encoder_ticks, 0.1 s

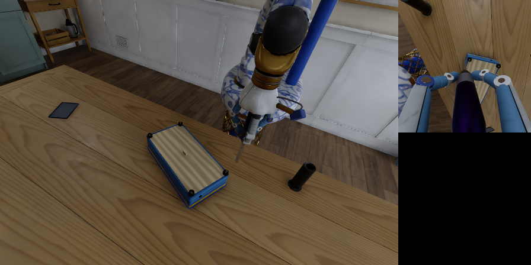R joints -21 17 -9 112 3 51 52, 455 91 244, -1 -1 -100, 74 -67 -1, 24, tips 0 -21 145, 20 11 145, -15 9 143. Torso joints 562. Base. Camera 854 129 577, -67 -30 -68, -48 87 9
1812,2246,1944,3326,2087,2630,2643,24,0,-21,145,20,11,145,-15,9,143,562,0,0,2048

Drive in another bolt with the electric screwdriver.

1836,2264,1937,3313,2089,2622,2611,10,0,-4,137,-6,-6,128,5,-1,131,563,0,0,2048
